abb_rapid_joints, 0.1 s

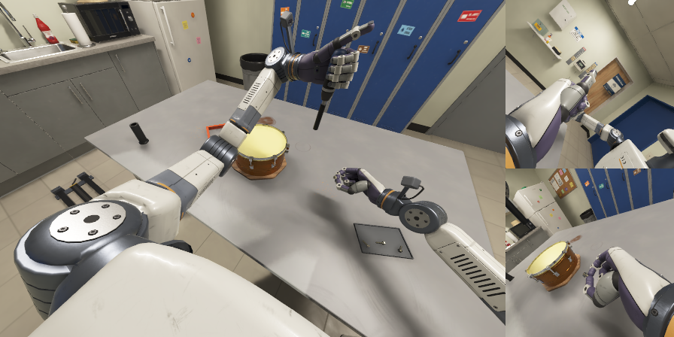R joints 50 42 -64 102 84 -24 49, 554 3 124, -18 88 -43, 98 20 2, 0, tips 18 41 105, 19 54 107, 7 45 63, -10 43 56, -22 42 51. L joints 63 18 -18 70 134 -89 34, 525 85 455, -83 -54 11, -55 82 -16, 0, tips 66 -95 80, 22 -40 73, 5 -39 71, -11 -36 69, -28 -40 71. Torso joints 614. Base. Head 32 48. Camera 117 43 564, 57 36 -74, 54 -84 0
T_ROB_R: MoveAbsJ [49.7,41.9,-64.0,101.6,83.7,-24.1,49.0], vmax, fine, tool0;
T_ROB_R: g_MoveTo 0.0;
T_ROB_R: Set_thumb [18.2,40.9,105.3];
T_ROB_R: Set_index [19.1,54.2,107.2];
T_ROB_R: Set_middle [6.7,45.2,62.5];
T_ROB_R: Set_ring [-9.8,43.4,55.9];
T_ROB_R: Set_little [-21.9,41.9,51.2];
T_ROB_L: MoveAbsJ [62.7,17.7,-18.4,70.4,133.9,-88.5,34.0], vmax, fine, tool0;
T_ROB_L: g_MoveTo 0.0;
T_ROB_L: Set_thumb [66.1,-94.7,79.7];
T_ROB_L: Set_index [21.6,-39.9,72.7];
T_ROB_L: Set_middle [4.9,-38.5,71.5];
T_ROB_L: Set_ring [-11.2,-36.0,69.2];
T_ROB_L: Set_little [-27.7,-39.6,70.8];
Set_torso [613.7];
Set_base [0.0,0.0,0.0];
Set_head [32.4,47.6];

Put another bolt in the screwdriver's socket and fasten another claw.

T_ROB_R: MoveAbsJ [47.1,38.0,-60.8,97.6,96.4,-23.3,37.5], vmax, fine, tool0;
T_ROB_R: g_MoveTo 0.2;
T_ROB_R: Set_thumb [20.9,52.9,99.2];
T_ROB_R: Set_index [22.1,40.2,95.7];
T_ROB_R: Set_middle [6.8,44.5,63.3];
T_ROB_R: Set_ring [-9.9,43.5,55.6];
T_ROB_R: Set_little [-21.2,41.0,51.8];
T_ROB_L: MoveAbsJ [62.8,17.8,-18.5,70.6,133.8,-88.5,34.1], vmax, fine, tool0;
T_ROB_L: Set_thumb [64.4,-95.5,80.0];
T_ROB_L: Set_index [21.9,-39.9,69.8];
T_ROB_L: Set_middle [4.9,-40.2,67.1];
T_ROB_L: Set_ring [-11.2,-37.7,64.9];
T_ROB_L: Set_little [-27.7,-39.6,69.2];
Set_base [0.0,-0.1,0.0];
